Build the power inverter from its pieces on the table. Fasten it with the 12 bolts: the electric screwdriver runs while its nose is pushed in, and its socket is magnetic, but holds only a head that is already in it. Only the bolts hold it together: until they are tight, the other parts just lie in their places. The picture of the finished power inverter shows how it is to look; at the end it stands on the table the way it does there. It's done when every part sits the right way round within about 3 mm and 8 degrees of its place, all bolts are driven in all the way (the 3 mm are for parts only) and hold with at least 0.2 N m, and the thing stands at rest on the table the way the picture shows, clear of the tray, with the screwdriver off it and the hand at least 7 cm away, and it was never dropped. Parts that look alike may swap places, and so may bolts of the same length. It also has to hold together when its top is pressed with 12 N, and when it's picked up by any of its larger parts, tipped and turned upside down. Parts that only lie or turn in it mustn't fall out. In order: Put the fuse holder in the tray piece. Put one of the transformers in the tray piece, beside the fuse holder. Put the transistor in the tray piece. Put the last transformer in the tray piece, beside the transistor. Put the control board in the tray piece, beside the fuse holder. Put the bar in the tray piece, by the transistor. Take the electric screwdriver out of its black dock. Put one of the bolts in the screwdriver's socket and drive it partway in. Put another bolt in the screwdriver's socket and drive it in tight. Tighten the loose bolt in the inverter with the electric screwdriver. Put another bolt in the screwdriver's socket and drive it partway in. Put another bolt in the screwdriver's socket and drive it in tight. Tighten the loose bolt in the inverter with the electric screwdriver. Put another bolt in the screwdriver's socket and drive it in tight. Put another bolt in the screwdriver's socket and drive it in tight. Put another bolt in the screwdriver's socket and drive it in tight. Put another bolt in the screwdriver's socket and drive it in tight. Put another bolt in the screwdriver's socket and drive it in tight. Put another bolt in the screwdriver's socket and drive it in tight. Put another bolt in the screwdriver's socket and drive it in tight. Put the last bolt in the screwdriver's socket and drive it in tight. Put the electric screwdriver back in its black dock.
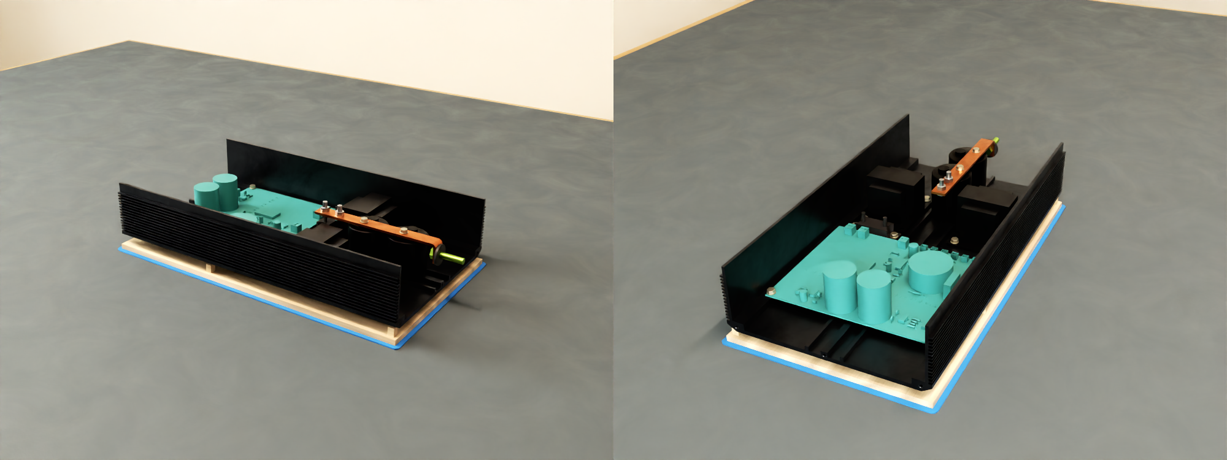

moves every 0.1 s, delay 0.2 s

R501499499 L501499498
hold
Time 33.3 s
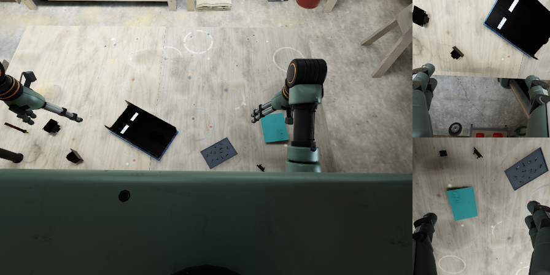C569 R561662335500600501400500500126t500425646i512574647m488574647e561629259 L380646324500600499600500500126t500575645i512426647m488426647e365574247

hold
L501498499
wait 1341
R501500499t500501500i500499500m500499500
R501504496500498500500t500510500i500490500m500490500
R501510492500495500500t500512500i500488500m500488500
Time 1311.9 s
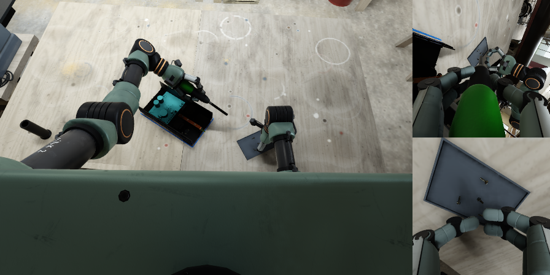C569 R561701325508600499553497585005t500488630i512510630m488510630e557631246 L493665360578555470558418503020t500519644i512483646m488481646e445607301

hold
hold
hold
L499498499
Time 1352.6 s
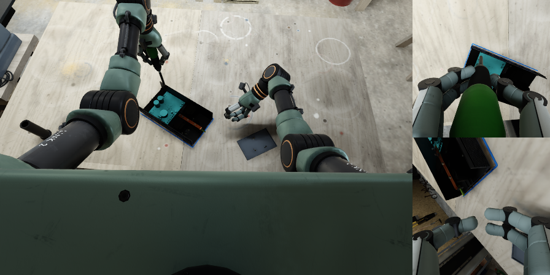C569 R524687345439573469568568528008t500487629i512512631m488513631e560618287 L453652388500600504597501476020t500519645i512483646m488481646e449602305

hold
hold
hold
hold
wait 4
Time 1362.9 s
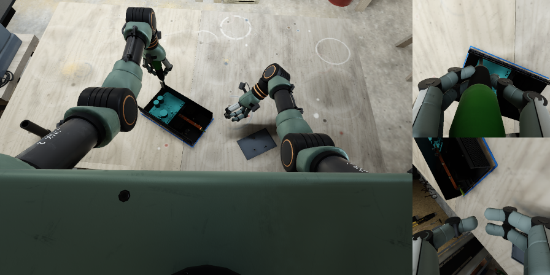C569 R524687346439573469568568528008t500487629i512512631m488513631e560618287 L453669389500600504597501476020t500519645i512483646m488481646e448601307

L500503497
L500504497
hold
hold
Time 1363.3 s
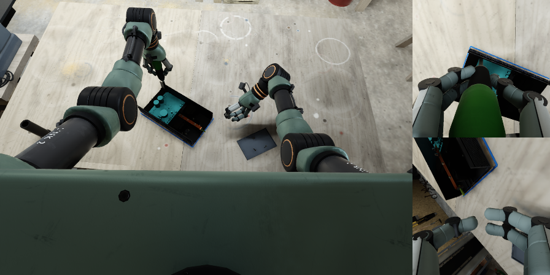C569 R524687346439573469568568528008t500487629i512512631m488513631e560618288 L453669389500600504597501476020t500519645i512483646m488481646e448601307

hold
L499504498
hold
hold
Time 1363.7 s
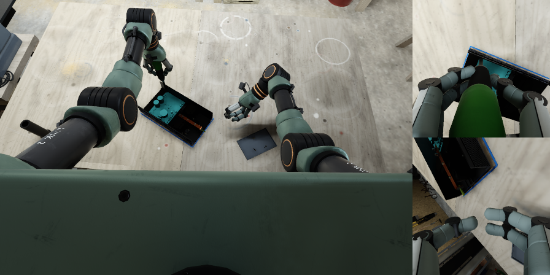C569 R524687346439573469568568528008t500487629i512512631m488513631e560618288 L453669389500600505597501476020t500519645i512483646m488481646e448601307

hold
L500504497
hold
hold
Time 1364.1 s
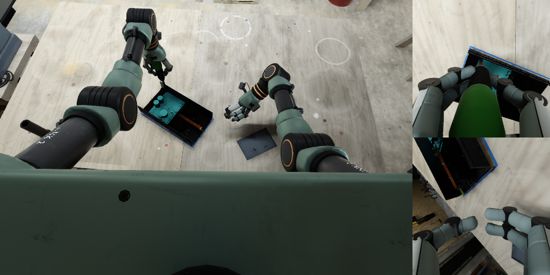C569 R524687346439573469568568528008t500487629i512512631m488513631e560618288 L453669389500600504597501476020t500519645i512483646m488481646e448600307

hold
hold
hold
hold
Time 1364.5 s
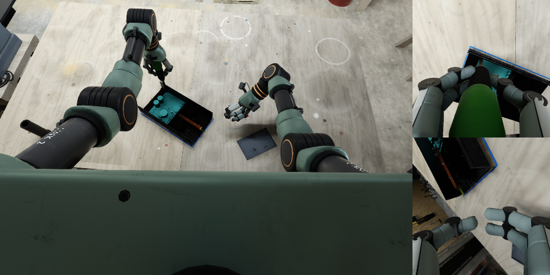C569 R524687346439573469568568528008t500487629i512512631m488513631e560618288 L453670389500600505597501476020t500519645i512483646m488481646e448601307

hold
hold
L499504497
hold
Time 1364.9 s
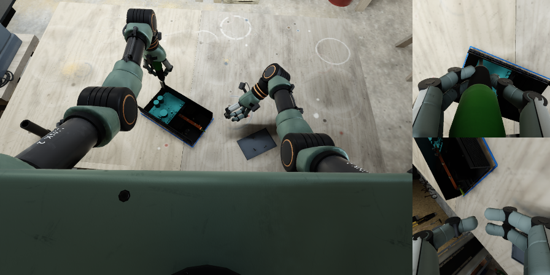C569 R524687346439573469568568528008t500487629i512512631m488513631e560618288 L453670389500600505597501476020t500519645i512483646m488481646e448601307

hold
L500504498
hold
hold
